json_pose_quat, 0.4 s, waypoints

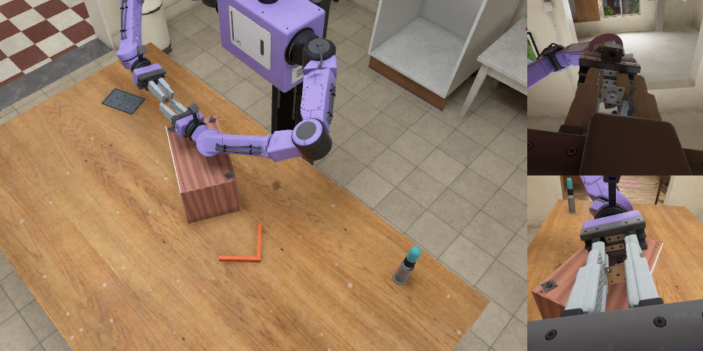R 436 -61 1070, 4 99 -14, 97 -1 26, 23. L 444 -44 1039, 3 -100 2, 96 4 27, 32. Base. Camera 929 951 2122, -39 -44 -81, -74 67 0
{"right": {"position": [0.436, -0.061, 1.070], "rotation": [0.388, -0.471, -0.589, -0.530], "gripper": 0.023}, "left": {"position": [0.444, -0.044, 1.039], "rotation": [0.576, 0.551, 0.431, -0.422], "gripper": 0.032}, "base": [0.000, 0.000, 0.000]}

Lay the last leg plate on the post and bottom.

{"right": {"position": [0.436, -0.060, 1.070], "rotation": [0.390, -0.468, -0.590, -0.530], "gripper": 0.021}, "left": {"position": [0.444, -0.047, 1.039], "rotation": [0.577, 0.550, 0.432, -0.422], "gripper": 0.029}, "base": [0.000, 0.000, 0.001]}
